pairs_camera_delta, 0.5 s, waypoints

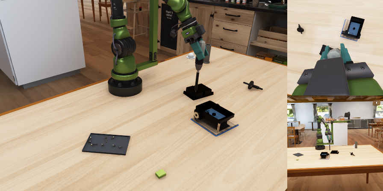R 242 -167 996, 45 88 17, -51 41 -76, 35. Camera 553, 0 -88 -48

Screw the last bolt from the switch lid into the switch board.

position x=+30 y=+53 z=-166 rotation rx=+0.0 ry=+0.1 rz=-0.2 grip=-35
